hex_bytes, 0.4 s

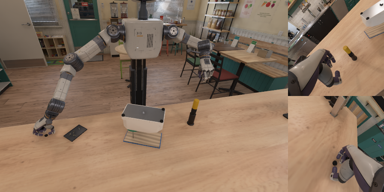R -577 685 594, -1 100 0, -97 -1 -25, 17, tips 17 24 106, 17 69 108, 7 43 74, -10 40 66, -21 39 60. L 387 415 843, 0 100 -1, -7 1 100, 18, tips 17 -24 107, 17 -70 108, 6 -43 74, -10 -40 66, -21 -39 59. Base. Camera 687, 1 55 84, 100 -2 0

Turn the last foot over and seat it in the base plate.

800804842800800800D27800800800800800800800800800800800800800800800800800800800800800D0C800800800800800800800800800800800800800800800800800800
